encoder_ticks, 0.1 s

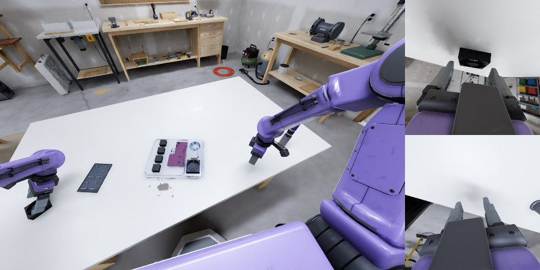R joints 151 19 -9 122 -18 -32 -28, 408 -341 89, 0 -1 -100, 68 -74 1, 49. L joints 110 48 17 67 -55 -94 -12, 437 625 44, -44 55 -71, -78 -62 0, 84. Torso joints 699. Base. Camera 126 -17 652, 64 -15 -75, -22 -97 0
3771,2262,1944,3442,1839,1679,1729,49,3304,2590,2246,2815,1424,979,1908,84,699,0,0,2048

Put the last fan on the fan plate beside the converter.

3771,2263,1943,3441,1838,1680,1728,49,3282,2601,2243,2803,1405,1011,1891,84,699,0,0,2048
